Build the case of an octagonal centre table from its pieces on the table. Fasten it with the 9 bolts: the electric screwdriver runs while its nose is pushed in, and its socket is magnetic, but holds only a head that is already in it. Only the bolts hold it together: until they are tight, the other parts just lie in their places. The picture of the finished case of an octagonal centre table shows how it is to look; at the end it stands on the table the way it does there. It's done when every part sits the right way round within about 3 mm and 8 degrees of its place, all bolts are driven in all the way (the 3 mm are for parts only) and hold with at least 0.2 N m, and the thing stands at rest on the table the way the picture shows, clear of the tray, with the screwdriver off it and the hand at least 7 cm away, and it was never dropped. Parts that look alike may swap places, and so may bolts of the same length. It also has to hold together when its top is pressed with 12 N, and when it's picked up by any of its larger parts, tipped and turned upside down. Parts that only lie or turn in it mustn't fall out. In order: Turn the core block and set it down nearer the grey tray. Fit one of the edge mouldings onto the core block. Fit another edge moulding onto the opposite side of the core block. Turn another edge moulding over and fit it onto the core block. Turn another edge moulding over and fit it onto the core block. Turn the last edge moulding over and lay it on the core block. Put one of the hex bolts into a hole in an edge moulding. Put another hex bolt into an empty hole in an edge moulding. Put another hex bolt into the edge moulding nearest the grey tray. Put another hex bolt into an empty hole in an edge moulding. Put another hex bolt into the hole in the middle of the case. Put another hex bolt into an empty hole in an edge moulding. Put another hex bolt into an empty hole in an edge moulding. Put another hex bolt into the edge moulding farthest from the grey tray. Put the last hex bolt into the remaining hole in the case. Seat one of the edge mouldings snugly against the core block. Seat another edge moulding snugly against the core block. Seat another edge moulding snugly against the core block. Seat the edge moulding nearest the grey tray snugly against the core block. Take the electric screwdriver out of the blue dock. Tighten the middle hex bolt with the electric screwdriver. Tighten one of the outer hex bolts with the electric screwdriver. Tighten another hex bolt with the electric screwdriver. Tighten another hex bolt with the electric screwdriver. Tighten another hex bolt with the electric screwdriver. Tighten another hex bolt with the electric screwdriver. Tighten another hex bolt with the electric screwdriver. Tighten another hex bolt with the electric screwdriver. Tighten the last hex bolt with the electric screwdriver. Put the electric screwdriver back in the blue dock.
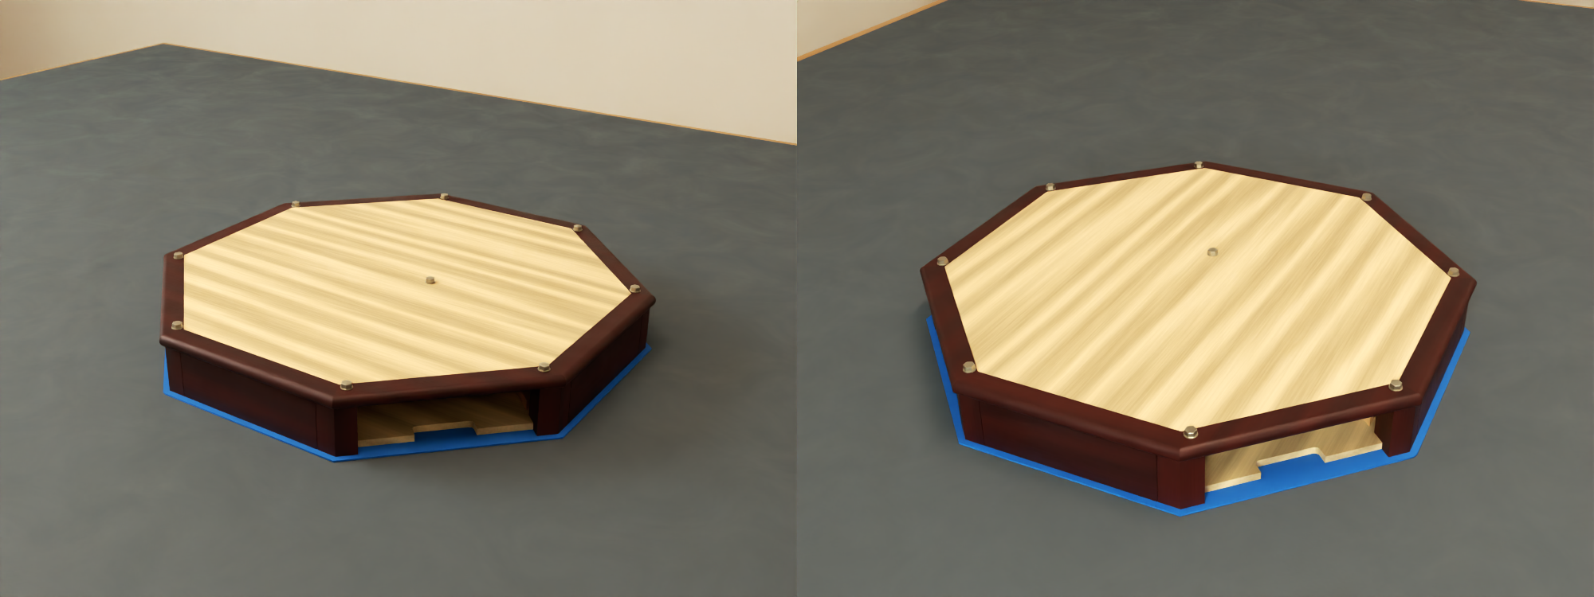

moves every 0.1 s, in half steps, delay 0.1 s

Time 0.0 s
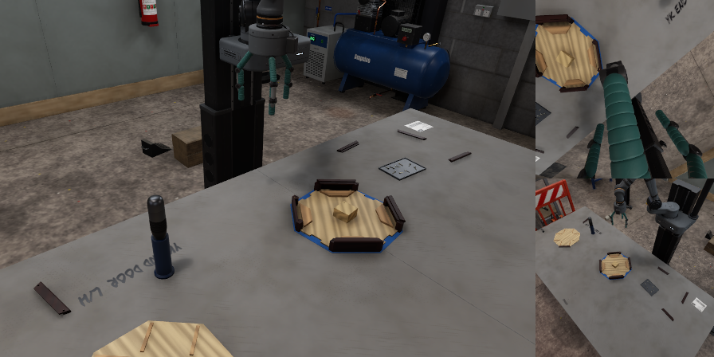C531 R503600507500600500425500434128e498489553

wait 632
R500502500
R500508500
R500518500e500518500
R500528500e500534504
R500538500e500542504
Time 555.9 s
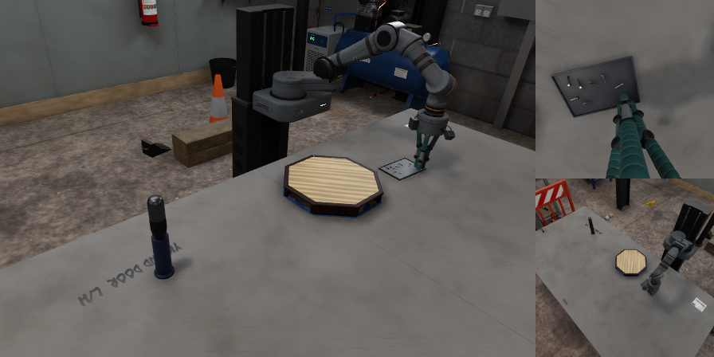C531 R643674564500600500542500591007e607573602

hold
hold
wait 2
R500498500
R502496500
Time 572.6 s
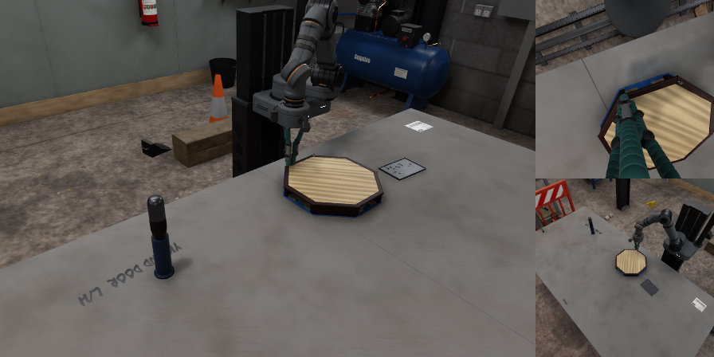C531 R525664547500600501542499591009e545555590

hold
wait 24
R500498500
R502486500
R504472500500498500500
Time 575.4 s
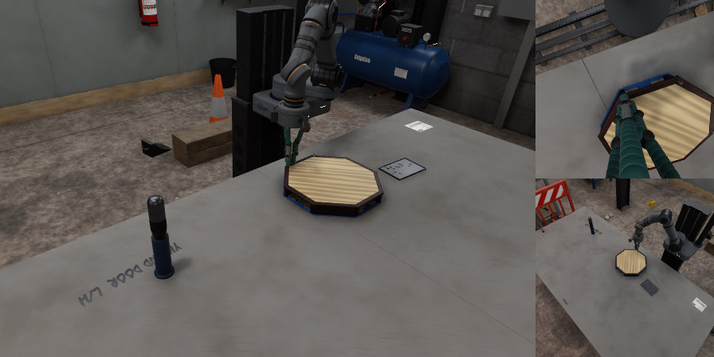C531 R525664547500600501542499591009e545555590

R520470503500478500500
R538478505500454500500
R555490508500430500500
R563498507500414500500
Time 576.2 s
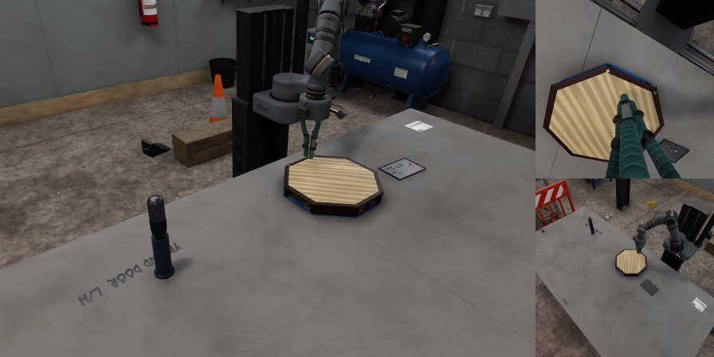C531 R544658550499600500459500591009e555551597

R567502507502406498500
R565504507500406498500
R565504509500406498500
R565502509500406500500
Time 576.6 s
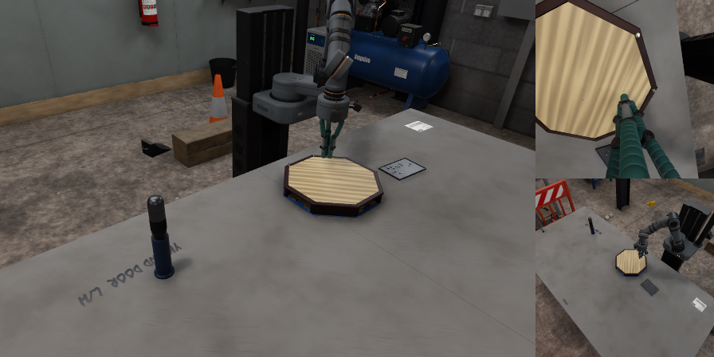C531 R558659552500600501409500541009e561550599

R565502507500404500500
R565502509500404498500
R565502509500406498500
R565502509500406498500
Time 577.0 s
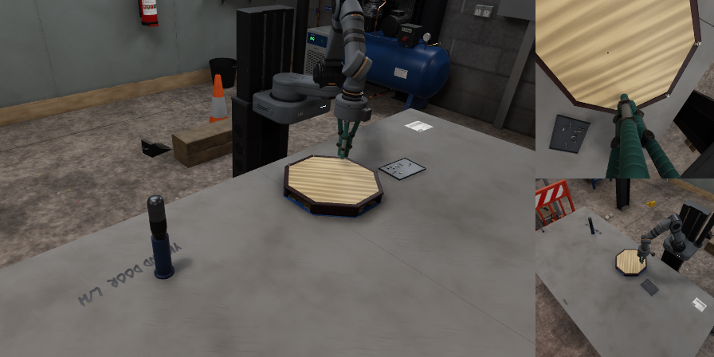C531 R572659554499600500405500470009e567550600

R565502507500406500500
R565500507500406500505e528508502
R565500507502406498500
R565502509502406498500
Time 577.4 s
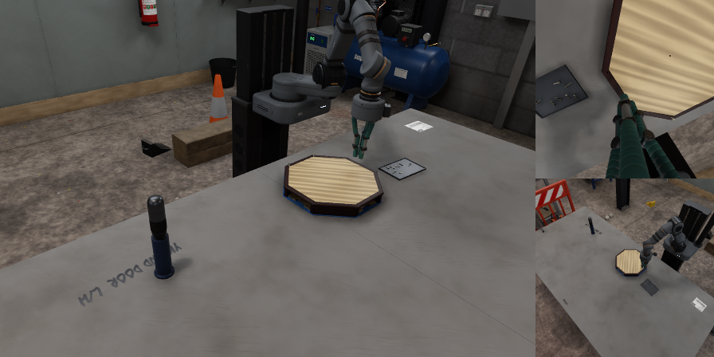C531 R586660555499600500448500414009e573551601

R563502507500406498496
R563502507500406498500
R563500507500406498500
R565502507500406500500
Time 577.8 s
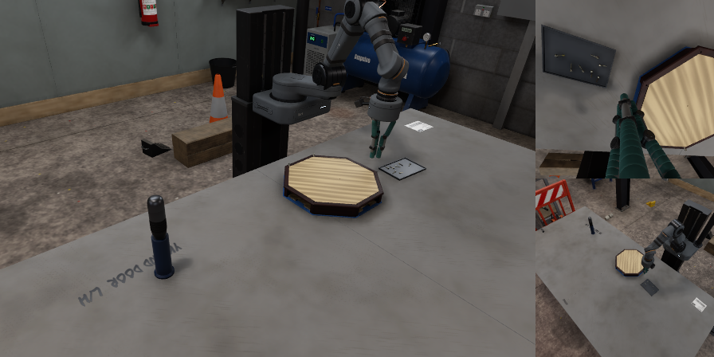C531 R601660557499600501518501402011e579552600

R565504507500406500500
R563504509500406498500
R555510508500418498504e530512498
R544518505500436498500
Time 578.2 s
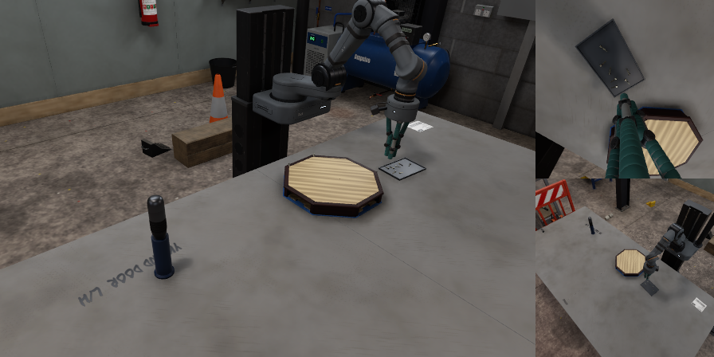C531 R615661559499600500578501438011e585554598

R532528504500456498500
R518536501500474498497
R506540502
R502536502500498498500
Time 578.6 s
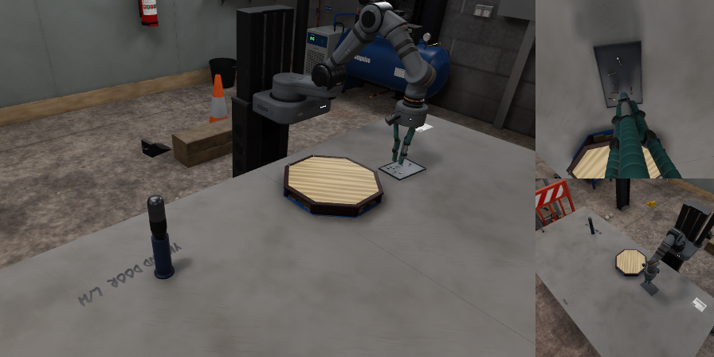C531 R622667560499600500595501470012e591558596

R500522500
R498508500500500500500
hold
hold
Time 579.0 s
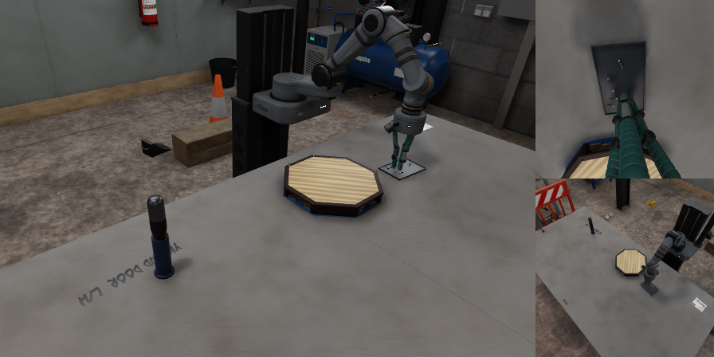C531 R622672560499600500596501471012e593560594

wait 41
R500502498
R493508492500498500500
R487514487
R489516489
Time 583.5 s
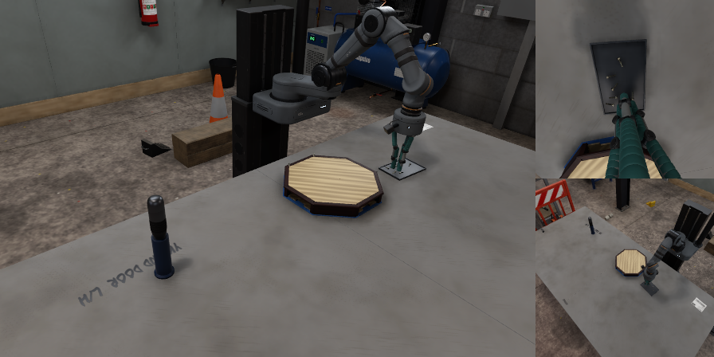C531 R621673559499600500596501472012e593560593

R495516492
R498512498
R500508498
R500504500
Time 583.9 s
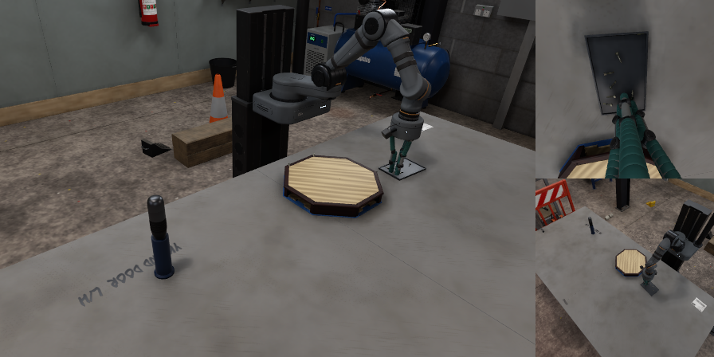C531 R620676557499600500596501472012e593562591

R500504500500498500500
hold
R500504500500500500488
hold
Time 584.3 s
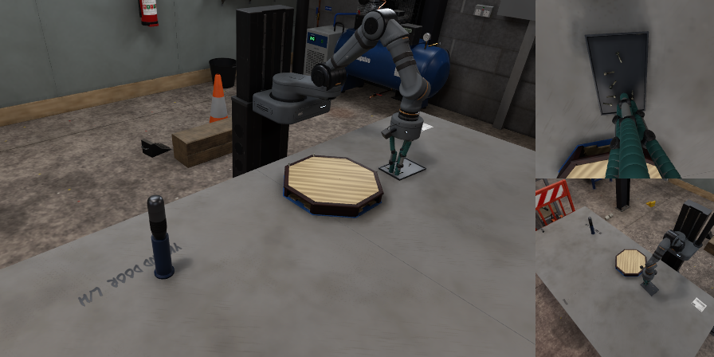C531 R620676557500600500596500472011e593562591

R500506500
hold
hold
hold
